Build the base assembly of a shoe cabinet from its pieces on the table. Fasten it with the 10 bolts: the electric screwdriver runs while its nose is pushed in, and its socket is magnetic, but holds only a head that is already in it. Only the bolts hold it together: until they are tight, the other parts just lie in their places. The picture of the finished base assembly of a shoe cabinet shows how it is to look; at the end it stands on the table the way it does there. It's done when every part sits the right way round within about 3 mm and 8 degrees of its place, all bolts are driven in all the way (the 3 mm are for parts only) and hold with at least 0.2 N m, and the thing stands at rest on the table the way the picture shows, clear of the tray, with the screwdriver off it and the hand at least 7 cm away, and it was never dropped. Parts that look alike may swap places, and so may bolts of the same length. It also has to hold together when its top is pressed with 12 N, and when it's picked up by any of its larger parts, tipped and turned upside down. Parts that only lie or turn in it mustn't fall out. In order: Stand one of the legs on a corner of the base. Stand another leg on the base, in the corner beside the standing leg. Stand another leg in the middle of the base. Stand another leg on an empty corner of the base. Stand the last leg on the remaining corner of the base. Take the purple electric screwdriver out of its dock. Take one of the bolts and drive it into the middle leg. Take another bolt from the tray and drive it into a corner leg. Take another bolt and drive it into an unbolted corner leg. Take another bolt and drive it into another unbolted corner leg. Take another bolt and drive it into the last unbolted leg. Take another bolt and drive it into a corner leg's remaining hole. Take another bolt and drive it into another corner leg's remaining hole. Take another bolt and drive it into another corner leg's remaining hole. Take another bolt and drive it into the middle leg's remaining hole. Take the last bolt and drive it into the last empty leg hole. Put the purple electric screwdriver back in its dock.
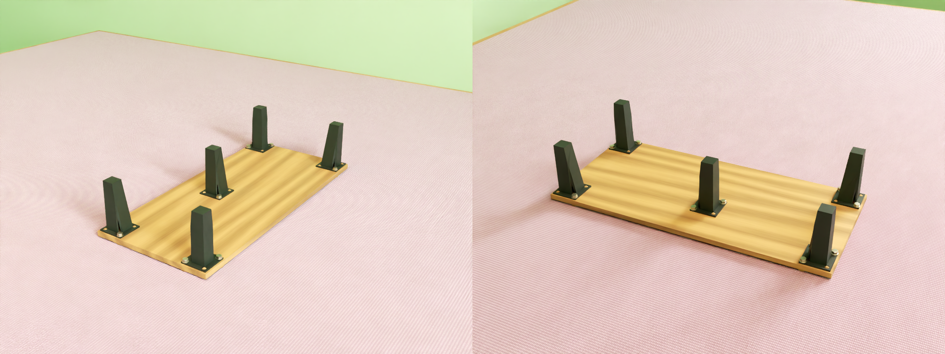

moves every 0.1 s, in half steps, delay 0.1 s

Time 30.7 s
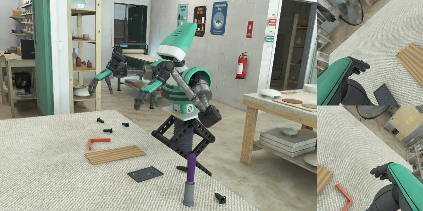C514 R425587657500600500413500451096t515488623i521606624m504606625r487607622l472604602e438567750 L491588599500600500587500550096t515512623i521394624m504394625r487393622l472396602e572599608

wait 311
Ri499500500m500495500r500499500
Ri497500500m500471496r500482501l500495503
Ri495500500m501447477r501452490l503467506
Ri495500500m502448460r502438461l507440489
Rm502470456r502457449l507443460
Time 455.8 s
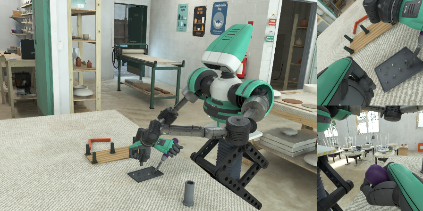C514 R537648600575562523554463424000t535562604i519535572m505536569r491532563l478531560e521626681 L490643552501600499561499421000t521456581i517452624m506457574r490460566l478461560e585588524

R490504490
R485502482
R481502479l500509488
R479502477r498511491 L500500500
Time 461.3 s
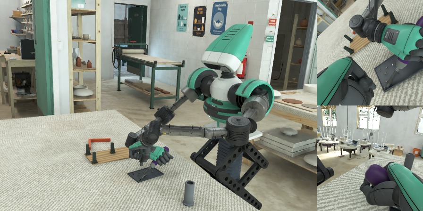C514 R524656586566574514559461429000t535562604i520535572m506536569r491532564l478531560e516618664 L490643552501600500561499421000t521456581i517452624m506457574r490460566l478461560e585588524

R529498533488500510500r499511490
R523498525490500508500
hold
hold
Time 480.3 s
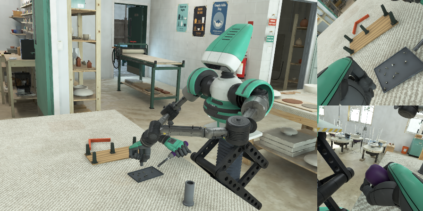C514 R548657609560580502552463423000t535562604i519535572m505536569r491532563l478531560e526625705 L490644553501600500561499421000t521456581i517452624m506457574r490460566l478461560e585588524

L516534554
L520542569500498500500
L522546573
L522546573
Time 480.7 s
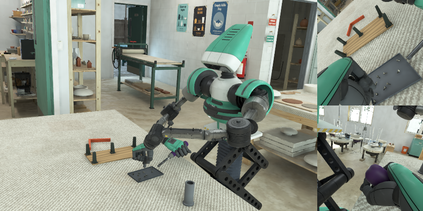C514 R548657609560580502552463423000t535562604i519535572m505536569r491532563l478531560e525625705 L493651564501600499561499421000t521456581i517452624m506457574r490460566l478461560e586590524

L522542573
L518538561
L511534538
L507528516
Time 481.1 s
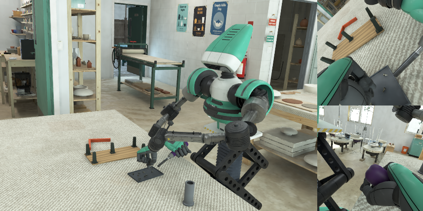C514 R548657610560580502552463423000t535562604i519535572m505536569r491532563l478531560e525625705 L497661578500600499561499421000t521456581i517452624m506457574r490460566l478461560e586595526

L510518502
L510508496
Rr499512491l501509489 L510504496
L510504500
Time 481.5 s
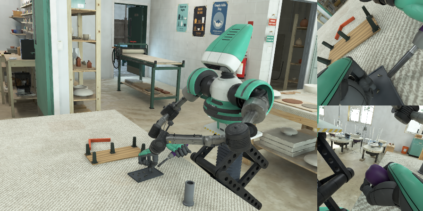C514 R548657610560580502552463423000t535562604i519535572m505536569r491532563l478531560e525625705 L499663578500600500562500421000t521456581i517452624m506457574r490460566l478461560e587596526

Ri502510483 L510504500
L508502500
hold
L504500498
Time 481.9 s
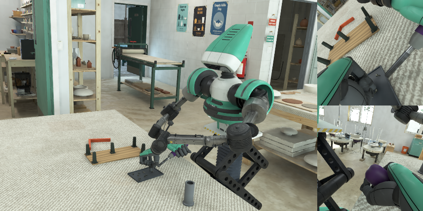C514 R548657609560580502552463423000t535562604i520535572m505536569r491532564l478531561e525625705 L500663578500600500562500421000t521456581i517452624m506457574r490460566l478461560e588596525

Rl500508488 L502492498e498488496
L496480490
L487464474
L483458457
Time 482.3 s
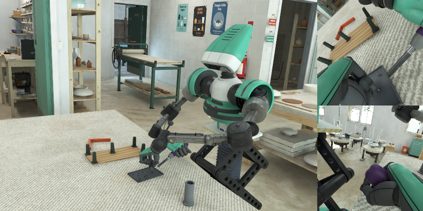C514 R548657609560580502552463423000t535562604i520535572m505536569r491532564l478531560e525625705 L500660577500600500562499421000t521456581i517452624m506457574r490460566l478461560e588594524

L480454443
L480456437
L478458435
L476460437
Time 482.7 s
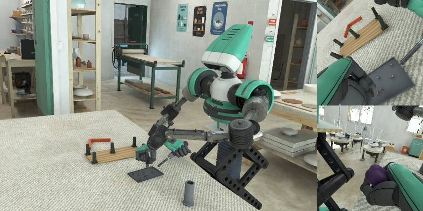C514 R548657609560580502552463423000t535562604i520535572m505536569r491532564l478531560e525625705 L495650563500600500562499421000t521456581i517452624m506457574r490460566l478461560e588590523

L476464439
L480470449
L487478464
Rr498511490 L491486480
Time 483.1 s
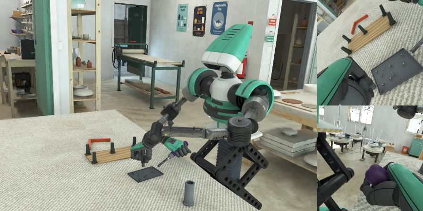C514 R548657609560580502552463423000t535562604i520535572m505536569r491532564l478531560e525625705 L491644553500600500561500421000t521456581i517452624m506457574r490460566l478461560e586588524

L498494492
hold
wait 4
Rr499511491
hold
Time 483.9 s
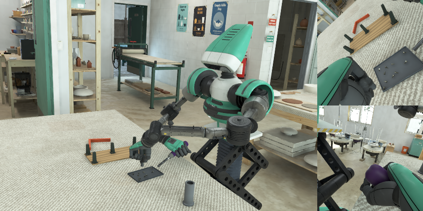C514 R548657609560580502552463423000t535562604i520535572m505536569r491532563l478531560e525625705 L490643552501600500562499421000t521456581i517452624m506457574r490460566l478461560e586588524

hold
hold
hold
hold
hold
hold
Rr500512491l501509488
hold
hold
hold
Rr499511490
hold
hold
hold
hold
Rm500509488r498511491
hold
hold
hold
hold
hold
hold
Rl500508488
hold
hold
hold
hold
Rr499511490
hold
hold
Rm501509487
hold
hold
Rr500512491
hold
hold
hold
hold
Rl501509488
Rr499511491
hold
hold
Ri501510482r498511490
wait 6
Rr499512491
hold
Ri502510483
hold
hold
hold
hold
Rl500508489
hold
hold
R498492498502500498500
R492484496506498494500
R480468491512492486500
R467452485517488477500
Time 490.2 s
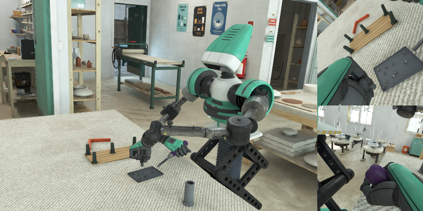C514 R547655609563578505552464423000t535562604i520535571m506536569r491532563l478531560e524625702 L490643552501600499562499421000t521456581i517452624m506457574r490460566l478461560e586588524

R463450483519488473500
R467460483517488477500
R478482487512492486500
R488502488
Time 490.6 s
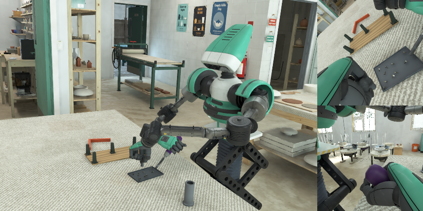C514 R541647607574565519552464422000t535562604i520535571m506536569r491532563l478531560e520624693 L490643552501600499562499421000t521456581i517452624m506457574r490460566l478461560e586588524

R494512494
R494510496
R494506496
hold
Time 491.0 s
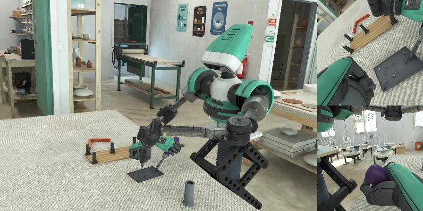C514 R539648605575562521552464422000t535562604i520535572m506536569r491532563l478531560e519625689 L490643552501600499562499421000t521456581i517452624m506457574r490460566l478461560e586588524

R500500500500500500500
hold
hold
Rl501509488
hold
hold
hold
hold
hold
hold
hold
Rr499511490
hold
hold
hold
hold
hold
hold
Rl500509489
hold
hold
hold
hold
Ri501510483
Rr499512491
hold
Rm500509487
hold
hold
hold
Ri502510483
hold
hold
hold
hold
hold
hold
hold
Rm501509487
hold
hold
hold
hold
Rl501508488
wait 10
Rr499511490
hold
hold
hold
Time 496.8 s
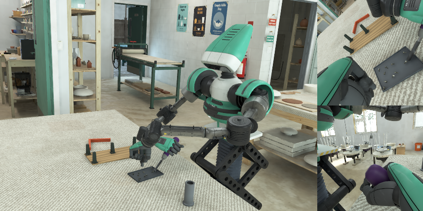C514 R538648605575563521552464422000t535562604i520535571m505536568r491532563l478531560e519625688 L490643552501600500562499421000t521456581i517452624m506457574r490460566l478461560e586588524

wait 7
R500498500l500509489
R500496498r499512491e496494500
R500494496500502500500
R498492494
R498494494
R496494494500500500500
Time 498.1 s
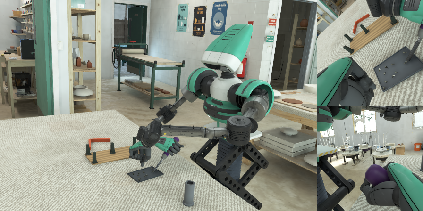C514 R538647604576562521551464422000t535562604i520535572m505536569r491532563l478531560e519624688 L490643552501600500562499421000t521456581i517452624m506457574r490460566l478461560e586588524

R496496494
R496498496i502510484
R498500496
R498500496
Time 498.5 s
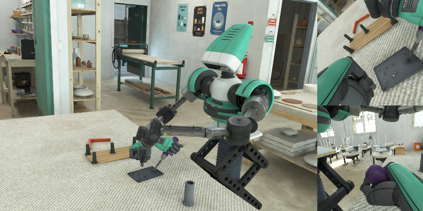C514 R538647603576562521551464422000t535562604i520535572m505536569r491532563l478531560e518624687 L490643552501600500562499421000t521456581i517452624m506457574r490460566l478461560e586588524

R498502496
R498504496
R498504496
R500504494500504502500
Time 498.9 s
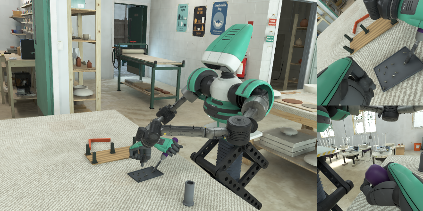C514 R537648602576562520551464422000t535562604i520535572m505536569r491532563l478531560e518624685 L490643552501600499562499421000t521456581i517452624m506457574r490460566l478461560e586588524

R504504486500510500500
R511504476500520500500
R511502470500522498500i501510483
R497500474502514498500
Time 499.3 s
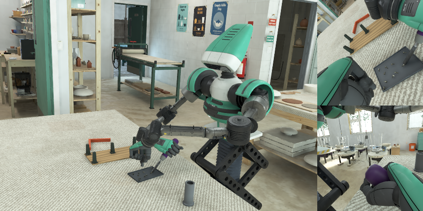C514 R538649599576563514546464419000t535562604i520535572m505536569r491532563l478531560e519625687 L490643552501600500562499421000t521456581i517452624m506457574r490460566l478461560e586588524

R483500479
R475500481
R475500483
R477500483
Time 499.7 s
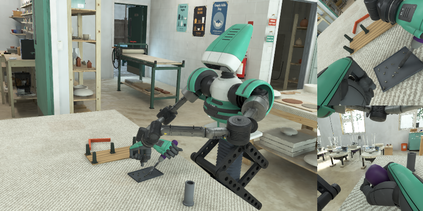C514 R535649594577563510541464416000t535562604i519535572m505536569r491532563l478531560e519625684 L490643552501600499562499421000t521456581i517452624m506457574r490460566l478461560e586588524

R477500483
R477500483
R475500483r498511490
R475500483i502510483
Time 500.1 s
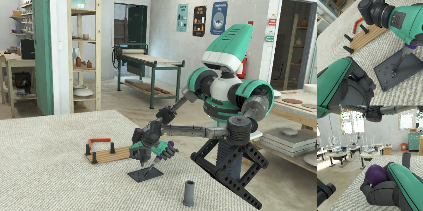C514 R530649590577563510541464416000t535562604i519535572m505536569r491532563l478531560e518623677 L490643552501600499562499421000t521456581i517452624m506457574r490460566l478461560e586588524

R475500481
R477500479
R477500479
R477498481
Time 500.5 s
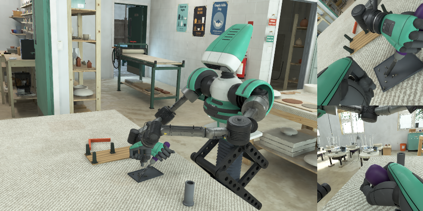C514 R525649586577563510541464416000t535562604i520535572m505536569r490532563l478531560e516621672 L490643552501600499562499421000t521456581i517452624m506457574r490460566l478461560e586588524

R481500485500500500500
R492508492496500504500
R502516500494500508500r499512491
R506518504492500510500e498502512
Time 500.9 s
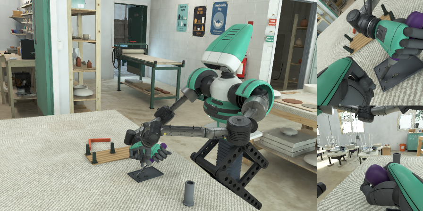C514 R522650583575565509542463417000t535562604i520535572m505536569r490532563l478531560e516620668 L490643552501600500562499421000t521456581i517452624m506457574r490460566l478461560e586588524

R504518502492500510500l501508488
R502514502492500508500
R500510500
R498504498498500502500
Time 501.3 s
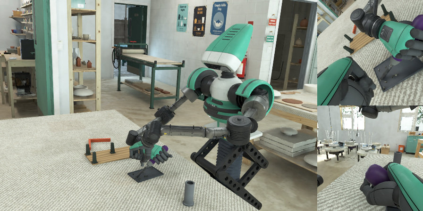C514 R523653583571571505544462419000t535562604i520535572m505536569r491532563l478531560e516620670 L490643552501600499562499421000t521456581i517452624m506457574r490460566l478461560e586588524

hold
R496498496
hold
hold
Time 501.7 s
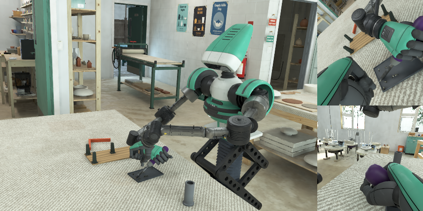C514 R523654583570572504544461419000t535562604i520535572m506536569r491532563l478531560e516620671 L490643552501600499562499421000t521456581i517452624m506457574r490460566l478461560e586588524

hold
hold
hold
Rr499511491
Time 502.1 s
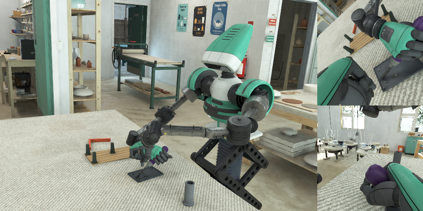C514 R522654583570572504544462419000t535562604i520535572m506536569r491532563l478531560e516620670 L490643552501600499562499421000t521456581i517452624m506457574r490460566l478461560e586588524

hold
hold
hold
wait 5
R498498500502498502500
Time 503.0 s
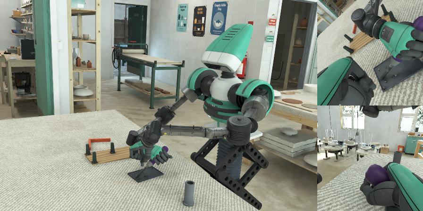C514 R522654583570572504544462419000t535562604i520535572m506536569r491532563l478531560e516620670 L490643552501600499562499421000t521456581i517452624m506457574r490460566l478461560e586588524

R496502506510490510500
R494504510517486515500
R496502508512488514500
R498498500504496504500
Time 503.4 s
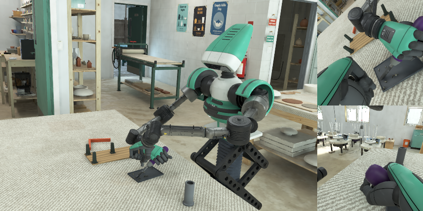C514 R522655585564576514552471420000t535562604i520535572m506536569r491532563l478531560e515618669 L490643552501600499562499421000t521456581i517452624m506457574r490460566l478461560e586588524

R504494492490508492500
R506494486479516483500
R506492486473518479500r499511490
R504492486475518481500l500509489
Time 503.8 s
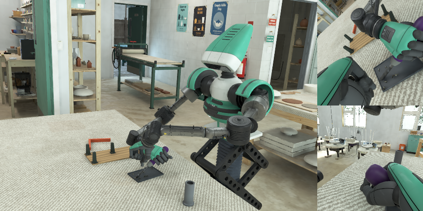C514 R523654583571571500542458420000t535562604i520535572m506536568r491532563l478531560e517622671 L490643552501600499562499421000t521456581i517452624m506457574r490460566l478461560e586588524

R500494490486512488500
R500498496496502498500
R498502504510490510500
R496504510519484515500
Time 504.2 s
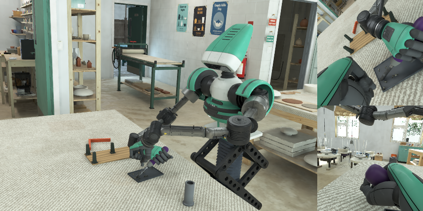C514 R523654582573569496539454420000t535562604i520535572m506536568r491532563l478531560e518623672 L490643552501600499562499421000t521456581i517452624m506457574r490460566l478461560e586588524

R500502510514488512500
R506498510504496508500
R517494515496498508500r499512491l501509489
R523490521492500512500e497506544
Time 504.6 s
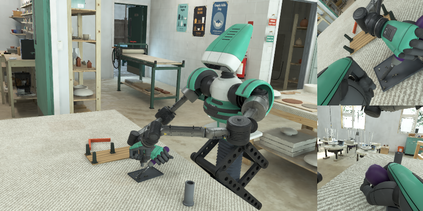C514 R524654584568573503546461420000t535562604i520535572m506536568r491532563l478531560e517622673 L490643552501600500562499421000t521456581i517452624m506457574r490460566l478461560e586588524

R521490521490500512500
R515490516490500510500
R508494508494500506500
hold
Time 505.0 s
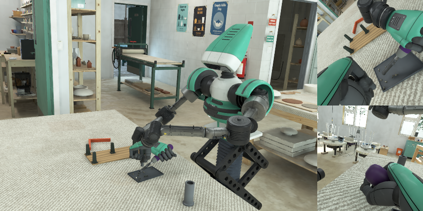C514 R527653587563578498548459422000t535562604i520535572m506536569r491532563l478531560e517623680 L490643552501600500562499421000t521456581i517452624m506457574r490460566l478461560e586588524

hold
hold
R500496500
hold
hold
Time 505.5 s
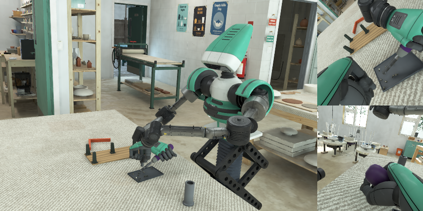C514 R528653587563578498548460422000t535562604i520535572m506536569r491532563l478531560e517623681 L490643552501600500562499421000t521456581i517452624m506457574r490460566l478461560e586588524

Rl500508489
hold
hold
hold
hold
hold
hold
hold
hold
hold
hold
hold
hold
Rm500509488
hold
hold
Ri501510482
hold
hold
Rl501509489
hold
hold
hold
hold
Rm501509487
hold
hold
hold
Ri502510483
hold
hold
hold
hold
hold
hold
hold
Rr498511491l500508489
hold
hold
hold
hold
hold
hold
hold
hold
Rr499512491
hold
hold
hold
hold
Rl501509488
hold
Rr499511490
hold
hold
hold
hold
hold
hold
hold
Rr499512491
hold
hold
hold
hold
hold
hold
hold
hold
hold
Rm500509487
Rl500508489
hold
hold
hold
hold
hold
hold
hold
hold
hold
hold
Rl501509489
Rm501509487
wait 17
Rl500508489
hold
hold
hold
hold
R500496498
R502490490504504498500
R503482476508512492500
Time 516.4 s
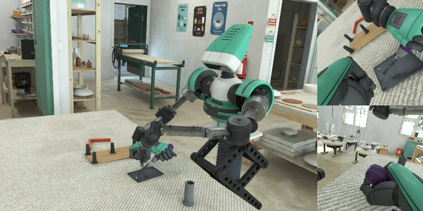C514 R528652587563577499547460421000t535562604i520535572m505536569r491532563l478531560e517623680 L490643552501600500562499421000t521456581i517452624m506457574r490460566l478461560e586588524

R503470458513522482500
R502464448515528475500
R500468448515526473500
R497482460511520480500
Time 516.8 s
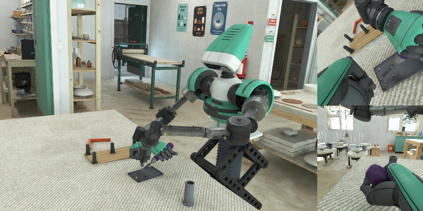C514 R529647578573568495529462412000t535562604i520535572m505536569r491532563l478531560e518623677 L490643552501600500562499421000t521456581i517452624m506457574r490460566l478461560e586588524

R493498476504512490500
R492510488
R492514494
R494508496500500502500
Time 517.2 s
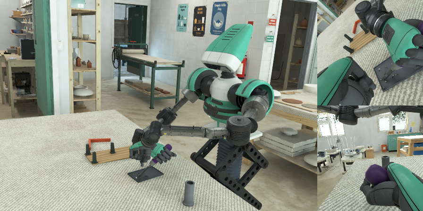C514 R527647573578562492520463409000t535562604i520535572m505536569r491532563l478531560e519624672 L490643552501600499562499421000t521456581i517452624m506457574r490460566l478461560e586588524

hold
hold
hold
Rl501509488
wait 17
Rl500509489
hold
hold
hold
hold
hold
hold
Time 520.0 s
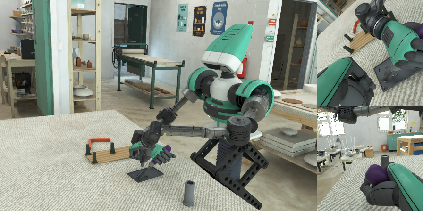C514 R527648573578562492520464409000t535562604i520535572m505536569r491532563l478531560e519624672 L490643552501600500562499421000t521456581i517452624m506457574r490460566l478461560e586588524

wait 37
R500498496500502500500
R500498494500504500500
R500496496
R500494500
R498494500
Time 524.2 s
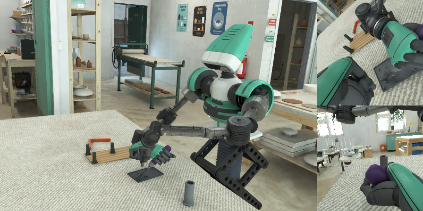C514 R527648572578562491518464409000t535562604i520535572m505536569r491532563l478531560e519624672 L490643552501600500562499421000t521456581i517452624m506457574r490460566l478461560e586588524

R496496500l501509488
R496498500
R496500500
hold
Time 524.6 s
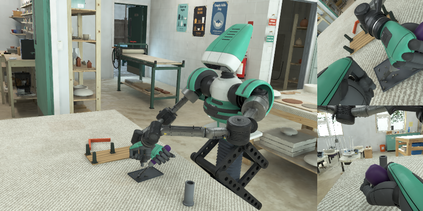C514 R526647572578562491518464409000t535562604i520535572m505536569r491532563l478531560e519624672 L490643552501600500562499421000t521456581i517452624m506457574r490460566l478461560e586588524

R500502500
R500504500i502510483
R500506502
R496506510500494502500
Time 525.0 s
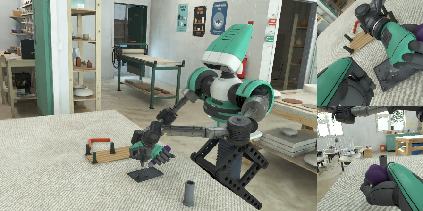C514 R526648572578562490518463409000t535562604i520535572m506536569r491532563l478531560e519624672 L490643552501600499562499421000t521456581i517452624m506457574r490460566l478461560e586588524

R495506516500490502500
R497510516500490504500
R500516512498494506500
R502520508496496510500
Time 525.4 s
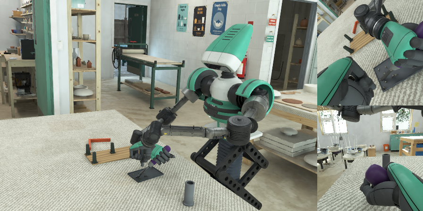C514 R526650575575566494526463411000t536562604i520535572m506536569r491532563l478531560e519623672 L490643552501600500562499421000t521456581i517452624m506457574r490460566l478461560e586588524

R504522506494498510500
R502520504494500508500
R500516502496500506500l500508489
hold
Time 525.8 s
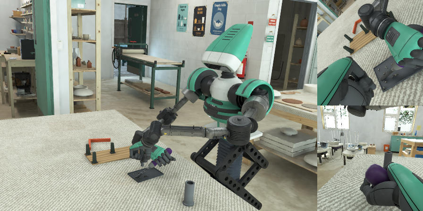C514 R526654576570571492529461413000t536562604i520535572m506536569r491532563l478531560e519624674 L490643552501600499562499421000t521456581i517452624m506457574r490460566l478461560e586588524

R496504500500500500500
Rm500509487
R494500500
Rr498511491
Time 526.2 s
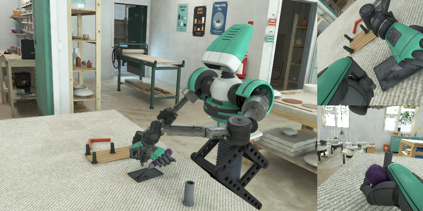C514 R526655576569572491530461413000t536562604i520535572m505536568r491532563l478531560e520625674 L490643552501600499562499421000t521456581i517452624m506457574r490460566l478461560e586588524

hold
hold
hold
hold
